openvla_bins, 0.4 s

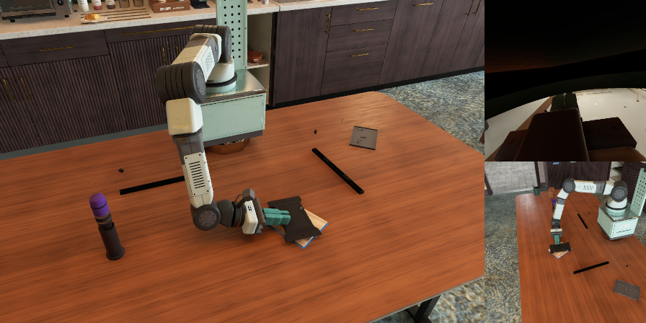R 116 156 966, 95 10 29, -18 -59 79, 6. Camera 1505, -1 -80 -59

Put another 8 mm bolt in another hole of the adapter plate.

128 130 127 128 128 128 0
